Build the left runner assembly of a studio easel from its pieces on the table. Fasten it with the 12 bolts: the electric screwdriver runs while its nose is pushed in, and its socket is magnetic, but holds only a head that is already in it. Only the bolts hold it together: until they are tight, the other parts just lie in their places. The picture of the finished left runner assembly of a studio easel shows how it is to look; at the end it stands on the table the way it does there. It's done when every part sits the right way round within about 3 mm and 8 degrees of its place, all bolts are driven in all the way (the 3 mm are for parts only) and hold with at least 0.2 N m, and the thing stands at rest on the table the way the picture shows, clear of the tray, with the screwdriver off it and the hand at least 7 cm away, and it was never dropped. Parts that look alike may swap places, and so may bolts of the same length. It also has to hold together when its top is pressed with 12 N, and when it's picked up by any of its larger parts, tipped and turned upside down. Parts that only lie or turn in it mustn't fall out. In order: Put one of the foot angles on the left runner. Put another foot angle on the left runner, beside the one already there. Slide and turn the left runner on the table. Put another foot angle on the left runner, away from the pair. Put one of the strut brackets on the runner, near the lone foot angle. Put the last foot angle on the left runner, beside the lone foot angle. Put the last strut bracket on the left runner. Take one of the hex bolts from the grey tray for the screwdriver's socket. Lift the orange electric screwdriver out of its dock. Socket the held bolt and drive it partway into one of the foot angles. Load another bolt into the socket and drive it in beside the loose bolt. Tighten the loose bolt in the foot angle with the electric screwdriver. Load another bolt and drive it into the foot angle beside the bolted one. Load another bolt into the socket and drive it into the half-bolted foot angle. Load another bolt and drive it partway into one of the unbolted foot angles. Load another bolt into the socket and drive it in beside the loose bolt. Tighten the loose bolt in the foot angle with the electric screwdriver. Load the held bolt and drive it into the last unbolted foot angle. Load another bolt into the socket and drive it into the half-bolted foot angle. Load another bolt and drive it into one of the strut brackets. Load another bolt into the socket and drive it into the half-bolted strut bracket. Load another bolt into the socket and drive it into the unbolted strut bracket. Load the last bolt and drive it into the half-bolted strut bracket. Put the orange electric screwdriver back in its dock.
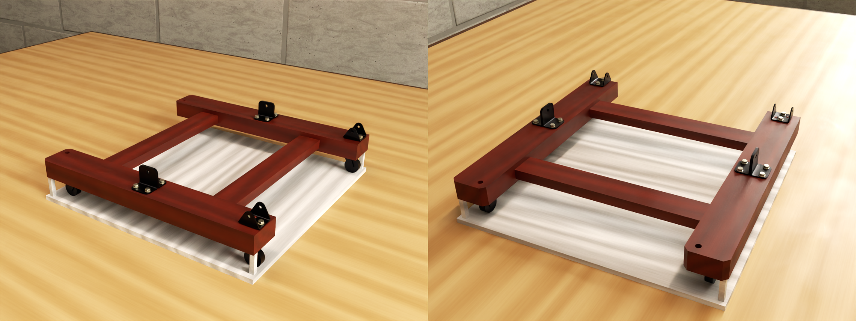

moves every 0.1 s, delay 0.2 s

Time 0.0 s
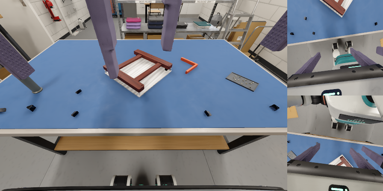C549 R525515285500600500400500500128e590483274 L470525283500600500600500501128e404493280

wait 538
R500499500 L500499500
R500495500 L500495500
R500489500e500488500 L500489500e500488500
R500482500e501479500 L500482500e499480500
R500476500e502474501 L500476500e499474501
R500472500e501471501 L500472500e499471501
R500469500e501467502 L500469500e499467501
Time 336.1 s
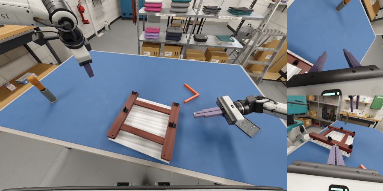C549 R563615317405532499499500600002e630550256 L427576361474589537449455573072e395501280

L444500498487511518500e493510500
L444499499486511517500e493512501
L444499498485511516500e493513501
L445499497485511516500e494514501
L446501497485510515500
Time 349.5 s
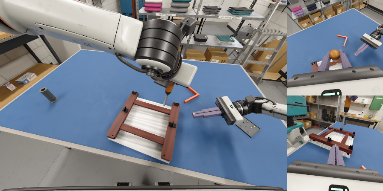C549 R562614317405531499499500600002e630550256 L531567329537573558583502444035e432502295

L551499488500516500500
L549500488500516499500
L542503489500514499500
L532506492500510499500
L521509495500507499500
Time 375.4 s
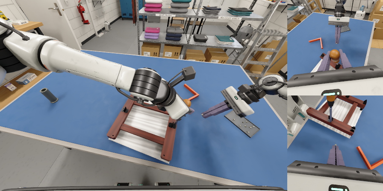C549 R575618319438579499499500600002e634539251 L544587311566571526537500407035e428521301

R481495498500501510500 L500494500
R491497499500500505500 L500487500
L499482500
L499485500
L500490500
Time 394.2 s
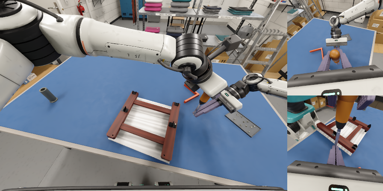C549 R563614317425563479474501597004e628542263 L566574320566571525536499407035e448517300

R503497500 L500496500
R508496501499501499500 L497494499
R513495502498502497500 L494493497
R519496503495506495500 L488495493e488491499
R525498504491510492500 L481497489
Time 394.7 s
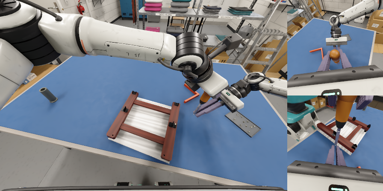C549 R565613318425563479474502597007e628542263 L566573319566571525536499407035e447516300

R529501503488513488500 L473501485
R531505502486516485500 L467505482500500501500
R533507502485519485500 L466507482
R534508502486520485500 L470509483
R534508502487521484500 L477512487
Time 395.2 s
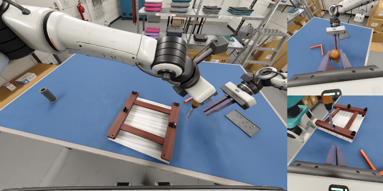C549 R579613319434572481497522597007e629539261 L554573313566570526537499407035e436513300

R534508502487522484500 L484515491
R534508503488522485500 L492515495
R534508502489523485500 L497513498
R533508502490524485500e501493498 L499510500
R533507502491524485500 L500506500
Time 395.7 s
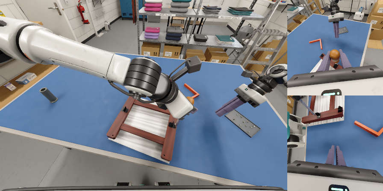C549 R598617320449585485543540581007e630537259 L543580307566571526537499407035e426516300

R534507502492524485500 L500503500
R534507503493525486500
R534506503494525486500
R535506503495526486500
R535506503497526486500
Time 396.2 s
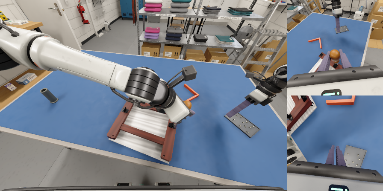C549 R616622322468594489583534544007e631535258 L543585307566571525537499407035e427519300

R535506503498526486500
R533506502499525487500
R529508502500523489500
R524510501500519491500e499498502
R518512501500514493500
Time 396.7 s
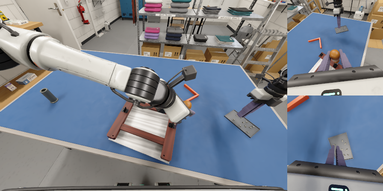C549 R635626323488599494599512496007e631535257 L543585307566571525537499407035e427519300

R511513501500508495500
R505514500500504498500
R501511500
R500507500
R500503500
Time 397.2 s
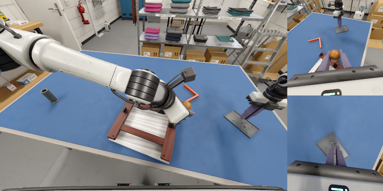C549 R643633324498600495596501473007e630537260 L543586307566571525537499407035e427520300

R500501500
hold
hold
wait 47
R499503500 L500500500
R499505500 L500501501
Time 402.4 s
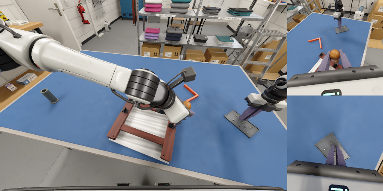C549 R643636324498600496596501473007e630538260 L543586307566571525537499407035e427520300

R500506500 L500503501
R500505499500500499492 L500503500
hold
L500501500
hold
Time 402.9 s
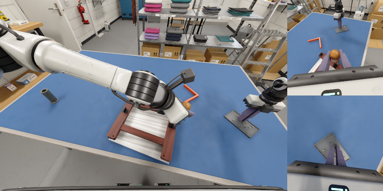C549 R643638324499600496596500473007e629538261 L543587307566571525537499407035e427521301

L499501500
hold
L500501500
hold
hold
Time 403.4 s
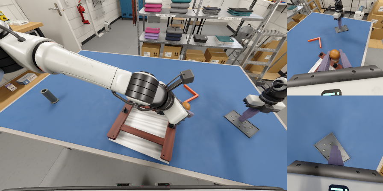C549 R643638324499600496596500473000e630538260 L543588307566571525537499407035e427521301

hold
hold
hold
hold
hold
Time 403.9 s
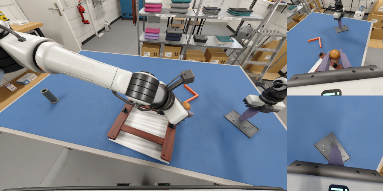C549 R643638324499600496596500473000e630538261 L543588307566571525537499407035e427521301

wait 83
R500501501500500500514
R500501501500500500509
hold
hold
hold
hold
R499500500 L500501500
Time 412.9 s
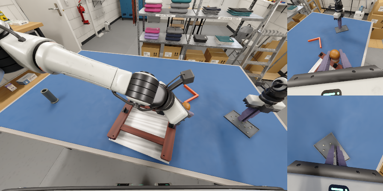C549 R643638324499600496596500473008e629538261 L543588307566571525537499407035e427521301

R500499500 L500502500
R500496500500499501500 L500504500
R501494500501496500500 L500506500
R501494501501491499500 L500507500
R500494502501484499500
